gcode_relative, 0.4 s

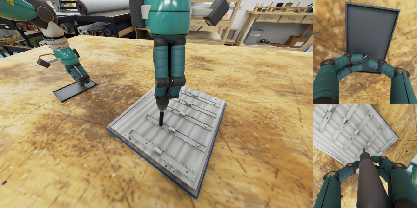R 360 56 151, -6 -1 -100, -91 -42 5, 21, tips 0 -18 143, 12 21 145, -12 18 146. L 481 444 15, 0 0 -100, 31 95 0, 6, tips 0 12 129, 12 -11 131, -12 -11 131. Base. Head 15 45. Camera 186 21 278, 68 18 -71, 26 -97 0

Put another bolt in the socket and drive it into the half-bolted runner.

T1 G91 G1 X0.7 Y-1.7 Z-0.5 A0.0 B0.0 C0.0 S5.5
T2 G91 G1 X0.0 Y0.0 Z0.0 A0.0 B0.0 C0.0 S6.5
